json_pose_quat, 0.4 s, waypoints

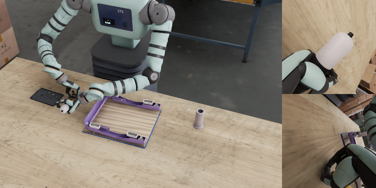R 398 -118 -1, 29 11 -95, -38 92 -1, 0, tips 16 34 90, 16 44 91, 5 38 53. L 539 -119 77, 28 -95 16, -43 2 90, 0, tips 13 -31 102, 17 -37 103, 4 -35 101. Base. Camera 1477 688 1132, -71 -28 -64, -37 93 1
{"right": {"position": [0.398, -0.118, -0.001], "rotation": [0.153, -0.194, 0.969, 0.024], "gripper": 0.000, "thumb": [0.016, 0.034, 0.090], "index": [0.016, 0.044, 0.091], "middle": [0.005, 0.038, 0.053]}, "left": {"position": [0.539, -0.119, 0.077], "rotation": [0.714, 0.647, -0.042, 0.262], "gripper": 0.000, "thumb": [0.013, -0.031, 0.102], "index": [0.017, -0.037, 0.103], "middle": [0.004, -0.035, 0.101]}, "base": [0.000, 0.000, 0.000]}

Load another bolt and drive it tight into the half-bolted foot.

{"right": {"position": [0.398, -0.119, -0.001], "rotation": [0.150, -0.191, 0.970, 0.022], "thumb": [0.017, 0.046, 0.082], "index": [0.018, 0.034, 0.084]}, "left": {"position": [0.533, -0.122, 0.074], "rotation": [0.713, 0.649, -0.042, 0.261], "thumb": [0.020, -0.048, 0.095], "index": [0.014, -0.014, 0.089]}, "base": [0.001, 0.000, 0.000]}
